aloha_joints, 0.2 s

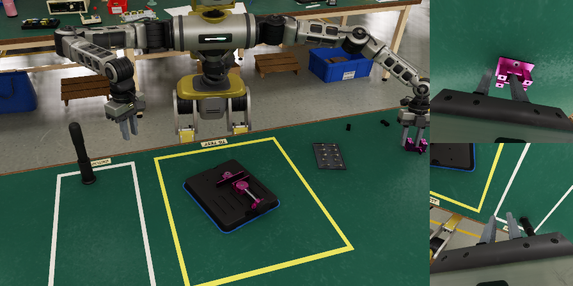R joints 106 59 -101 102 -81 91 -6, 439 -290 203, 0 0 -100, 74 -67 0, 23. L joints 80 79 -118 41 -46 58 115, 349 697 25, 25 -6 -97, 23 97 0, 37. Torso joints 367. Base. Camera 1365 -127 841, -80 8 -60, 10 99 0
[1.402, 1.383, -2.060, 0.714, -0.805, 1.012, 2.009, 0.34, 1.857, 1.034, -1.770, 1.782, -1.417, 1.591, -0.106, 0.21, 0.367, 0.000, 0.000, 0.000]

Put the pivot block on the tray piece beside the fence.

[1.402, 1.383, -2.060, 0.713, -0.805, 1.013, 2.009, 0.00, 1.856, 1.034, -1.770, 1.782, -1.417, 1.591, -0.106, 0.21, 0.367, 0.000, 0.000, 0.000]
